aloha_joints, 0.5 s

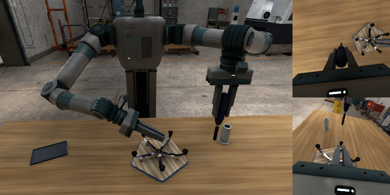R joints 54 29 -68 96 -90 39 -40, 631 85 123, 15 88 -46, 99 -12 8, 8. L joints 89 44 -78 92 -91 101 -132, 651 296 246, 0 0 -100, 0 -100 0, 31. Torso joints 687. Camera 1173 22 586, -89 1 -46, 2 100 -1
[1.547, 0.776, -1.357, 1.610, -1.586, 1.765, -2.311, 0.24, 0.946, 0.500, -1.178, 1.678, -1.571, 0.680, -0.694, 0.07, 0.687]

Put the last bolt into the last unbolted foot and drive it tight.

[1.548, 0.776, -1.356, 1.609, -1.584, 1.766, -2.312, 0.12, 0.825, 0.303, -1.100, 1.476, -1.435, 0.559, -0.917, 0.00, 0.687]
